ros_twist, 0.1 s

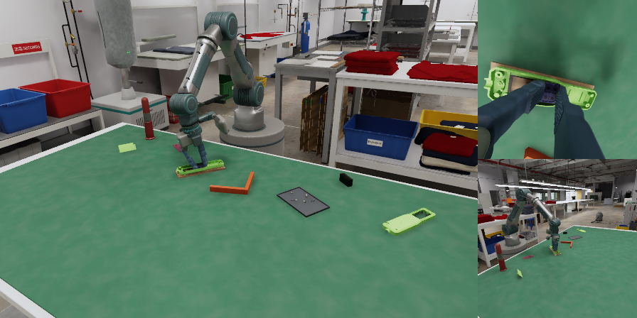R 531 80 27, -18 13 -98, -78 59 22, 23. Base. Camera 1442 803 588, -77 -47 -43, -52 86 -2

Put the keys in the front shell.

twist: {linear: {x: 0.004, y: 0.002, z: 0.000}, angular: {x: 0.00, y: 0.00, z: 0.04}}
gripper: {position: 0.026}
cmd_vel: {linear: {x: 0.000, y: 0.000}, angular: {z: 0.00}}
